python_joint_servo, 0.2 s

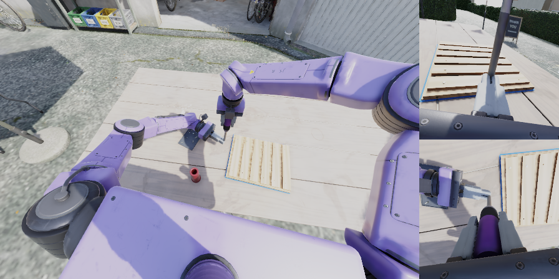R joints 123 5 55 88 106 77 38, 481 22 997, 0 0 -100, 7 -100 0, 31. L joints 63 26 76 54 21 -90 82, 484 32 833, -34 -93 -13, -94 35 0, 1. Torso joints 768. Base. Camera 116 15 1467, 49 11 -86, 22 -97 0
right.servo_j([2.148, 0.086, 0.968, 1.532, 1.852, 1.350, 0.660])
right.gripper.move(0.031)
left.servo_j([1.100, 0.459, 1.330, 0.947, 0.373, -1.568, 1.439])
left.gripper.move(0.001)
torso.move(0.768)
base.move(0.000, 0.000, 0.000)

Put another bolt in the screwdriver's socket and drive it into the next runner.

right.servo_j([2.150, 0.090, 0.969, 1.538, 1.852, 1.348, 0.664])
right.gripper.move(0.021)
left.servo_j([1.099, 0.461, 1.333, 0.949, 0.378, -1.571, 1.440])
left.gripper.move(0.000)
